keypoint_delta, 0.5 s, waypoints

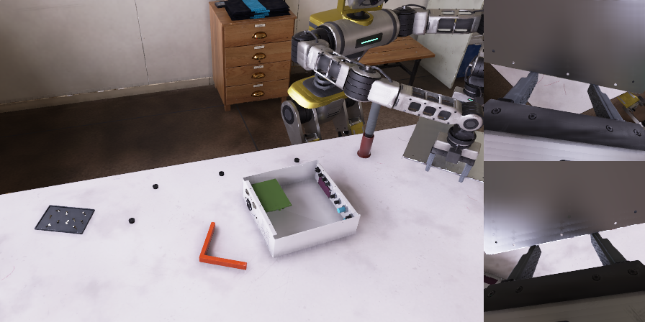R 605 817 908, 3 100 6, 87 1 -50, 84. L 748 818 1153, -4 100 -5, -87 -1 50, 84. Base. Camera 1710, 0 65 76, 100 0 0

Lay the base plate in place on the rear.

R516498513502500506504500511 L501495501496501490499499495 B495500516
